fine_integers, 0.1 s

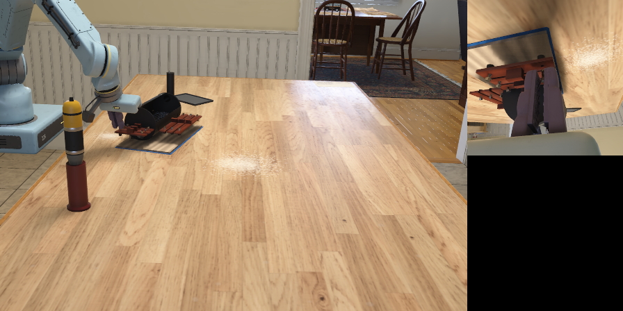R 483 -278 70, 9 35 -93, -98 22 -1, 6. Base. Camera 844 -1648 488, -3 94 -34, 100 4 3
48302,-27817,7021,-17661,22067,3174,582,0,0,0

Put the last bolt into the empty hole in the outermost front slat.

48292,-27821,6994,-17659,22072,3184,357,0,-1,0
